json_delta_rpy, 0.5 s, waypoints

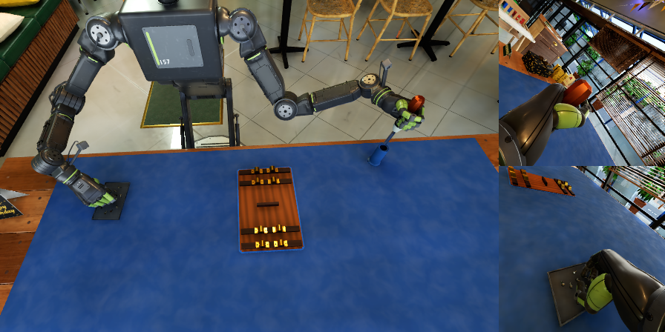R 448 -278 15, -17 19 -97, 73 68 0, 1, tips 18 35 106, 19 59 108, 6 43 74, -10 40 66, -21 39 59. L 404 694 270, 96 -28 2, -27 -96 -8, 0, tips 35 -65 101, 20 -37 69, 5 -36 69, -9 -32 65, -22 -30 63. Base. Camera 860 225 824, -53 0 -85, 4 100 -2

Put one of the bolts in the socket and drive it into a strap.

{"right": {"position": {"x": 3.2, "y": 4.6, "z": -13.2}, "rotation": {"roll": -0.4, "pitch": -0.2, "yaw": 0.0}, "thumb": {"thumb_x": 0.1, "thumb_y": 0.0, "thumb_z": 0.0}, "index": {"index_x": 0.1, "index_y": 0.6, "index_z": 0.1}, "middle": {"middle_x": 0.0, "middle_y": 0.0, "middle_z": 0.1}, "ring": {"ring_x": 0.0, "ring_y": 0.1, "ring_z": -0.2}, "little": {"little_x": 0.2, "little_y": 0.0, "little_z": 0.2}}, "left": {"position": {"x": -0.1, "y": -0.2, "z": 0.7}, "rotation": {"roll": 0.1, "pitch": 0.4, "yaw": 0.0}, "thumb": {"thumb_x": -1.1, "thumb_y": -5.0, "thumb_z": -2.0}, "index": {"index_x": 0.5, "index_y": -9.0, "index_z": -13.0}, "middle": {"middle_x": 0.0, "middle_y": -9.0, "middle_z": -14.0}, "ring": {"ring_x": -0.4, "ring_y": -10.2, "ring_z": -15.9}, "little": {"little_x": -0.8, "little_y": -10.1, "little_z": -17.9}}, "base": {"forward": 0.0, "left": 0.1, "turn_left": 0.0}}
